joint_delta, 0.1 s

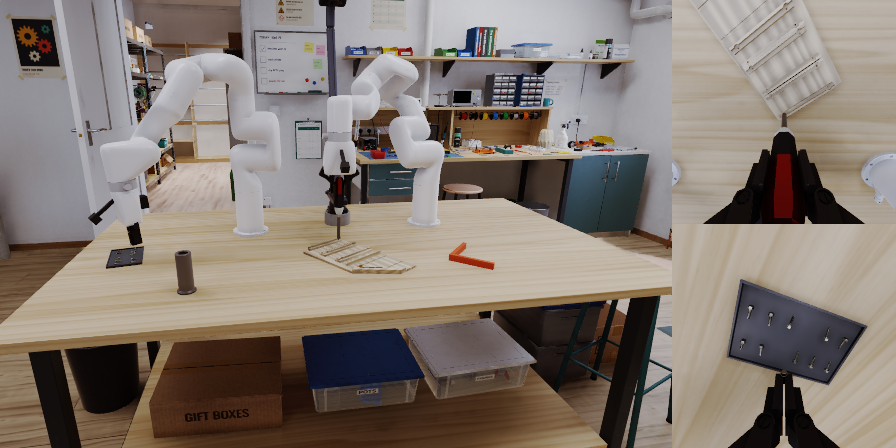R joints -13 6 -48 141 7 39 -7, 249 -670 826, -4 6 -100, -86 -51 0, 2. L joints -19 -38 73 130 40 69 33, 240 -38 951, -1 0 -100, 0 -100 0, 28. Camera 1562 -283 1245, -94 17 -30, 17 98 0

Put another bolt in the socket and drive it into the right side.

R525433516548420531444498 L503498504508506490498472
